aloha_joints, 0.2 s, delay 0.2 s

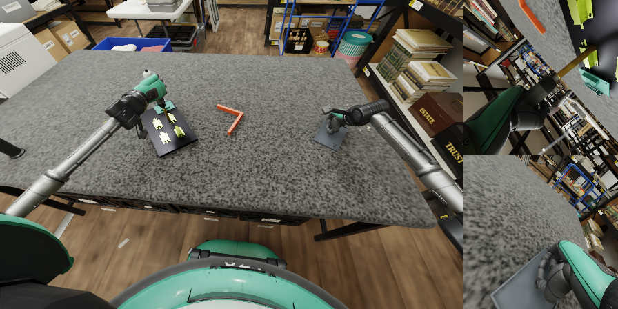R joints 44 42 -37 75 36 -55 27, 630 -336 -1, 0 0 -100, 99 -12 0, 0, tips 18 39 105, 19 53 107, 6 44 65, -10 42 57, -21 41 52. L joints 20 50 -19 103 -10 -25 -32, 644 366 175, 81 59 -6, -58 81 11, 0, tips 34 -64 103, 20 -40 66, 5 -38 66, -9 -35 61, -23 -33 59. Torso joints 231. Base. Camera 135 8 509, 55 7 -83, 10 -99 -1
[0.343, 0.875, -0.331, 1.801, -0.167, -0.428, -0.558, 0.00, 0.034, -0.064, 0.103, 0.020, -0.040, 0.066, 0.005, -0.038, 0.066, -0.009, -0.035, 0.061, -0.023, -0.033, 0.059, 0.768, 0.733, -0.649, 1.316, 0.627, -0.964, 0.478, 0.00, 0.018, 0.039, 0.105, 0.019, 0.053, 0.107, 0.006, 0.044, 0.065, -0.010, 0.042, 0.057, -0.021, 0.041, 0.052, 0.231, 0.000, 0.000, 0.000]

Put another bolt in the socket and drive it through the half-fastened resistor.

[0.329, 0.844, -0.316, 1.789, -0.207, -0.412, -0.553, 0.00, 0.034, -0.065, 0.102, 0.020, -0.048, 0.058, 0.005, -0.045, 0.059, -0.010, -0.042, 0.054, -0.022, -0.040, 0.048, 0.772, 0.731, -0.649, 1.312, 0.627, -0.965, 0.476, 0.00, 0.019, 0.042, 0.104, 0.019, 0.051, 0.106, 0.006, 0.044, 0.065, -0.010, 0.042, 0.058, -0.021, 0.040, 0.052, 0.230, 0.000, 0.000, 0.000]
